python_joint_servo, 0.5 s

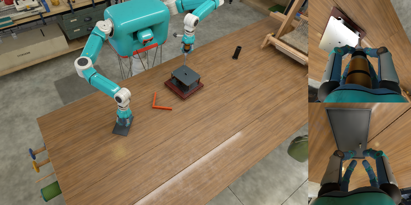R joints 66 61 -66 74 -103 79 -153, 569 -415 823, 11 -11 -99, 99 2 11, 24, tips 0 -19 123, 19 0 123, 0 18 123, -19 0 123. L joints 108 59 -85 115 -69 83 -102, 391 161 1006, 0 1 -100, -100 -3 0, 28, tips 0 20 122, 21 0 122, 0 -21 122, -20 0 121. Torso joints 387. Base. Camera 1206 -613 1845, -52 33 -79, 53 85 0
right.servo_j([1.155, 1.057, -1.152, 1.289, -1.793, 1.377, -2.679])
right.gripper.move(0.024)
right.move_thumb(0.000, -0.019, 0.123)
right.move_index(0.019, 0.000, 0.123)
right.move_middle(0.000, 0.018, 0.123)
right.move_ring(-0.019, 0.000, 0.123)
left.servo_j([1.878, 1.035, -1.476, 2.013, -1.204, 1.447, -1.783])
left.gripper.move(0.028)
left.move_thumb(0.000, 0.020, 0.122)
left.move_index(0.021, 0.000, 0.122)
left.move_middle(0.000, -0.021, 0.122)
left.move_ring(-0.020, 0.000, 0.121)
torso.move(0.387)
base.move(0.000, 0.000, 0.000)

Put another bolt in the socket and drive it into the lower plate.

right.servo_j([1.156, 1.056, -1.152, 1.287, -1.793, 1.377, -2.680])
right.move_index(0.018, 0.000, 0.123)
right.move_middle(0.000, 0.018, 0.124)
right.move_ring(-0.018, 0.000, 0.123)
left.servo_j([1.870, 1.031, -1.482, 2.014, -1.212, 1.442, -1.783])
left.gripper.move(0.013)
left.move_thumb(0.000, 0.000, 0.111)
left.move_index(-0.009, 0.003, 0.104)
left.move_middle(0.000, 0.010, 0.102)
left.move_ring(0.007, 0.003, 0.104)
